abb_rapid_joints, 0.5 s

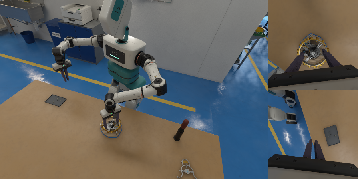R joints 72 57 -64 108 -96 103 -38, 439 -291 153, 0 0 -100, 100 -9 0, 12. L joints 101 50 -117 102 -87 70 123, 459 260 62, 0 0 -100, 95 -30 0, 83. Torso joints 326. Base. Camera 851 700 954, -60 -41 -68, -62 78 7
T_ROB_R: MoveAbsJ [72.5,57.4,-63.9,107.7,-95.9,103.4,-37.5], vmax, fine, tool0;
T_ROB_R: g_MoveTo 11.8;
T_ROB_L: MoveAbsJ [100.6,49.6,-117.0,102.2,-87.1,70.1,123.1], vmax, fine, tool0;
T_ROB_L: g_MoveTo 82.6;
Set_torso [326.3];
Set_base [0.0,0.0,0.0];

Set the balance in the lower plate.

T_ROB_R: MoveAbsJ [72.4,57.4,-63.9,107.8,-95.9,103.3,-37.5], vmax, fine, tool0;
T_ROB_L: MoveAbsJ [100.4,49.8,-117.1,102.3,-87.4,69.9,123.2], vmax, fine, tool0;
T_ROB_L: g_MoveTo 100.0;
